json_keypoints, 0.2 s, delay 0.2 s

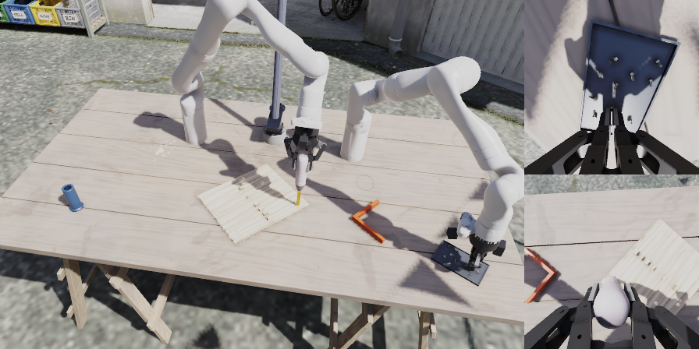R 386 140 206, 34 -3 -94, -6 -100 1, 35. L 557 685 29, 3 7 -100, -94 34 0, 2. Camera 1323 159 1017, -72 -12 -68, -16 99 0
{"right": {"points": [344.8, 142.7, 318.7, 387.3, 167.2, 205.8, 384.0, 112.1, 206.1]}, "left": {"points": [554.3, 675.9, 148.6, 547.2, 688.5, 29.0, 567.8, 681.0, 29.0]}}

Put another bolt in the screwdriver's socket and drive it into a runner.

{"right": {"points": [344.1, 141.1, 312.3, 386.9, 161.6, 199.8, 384.1, 116.3, 199.7]}, "left": {"points": [555.4, 675.8, 171.9, 549.2, 688.2, 52.3, 568.0, 681.4, 52.3]}}
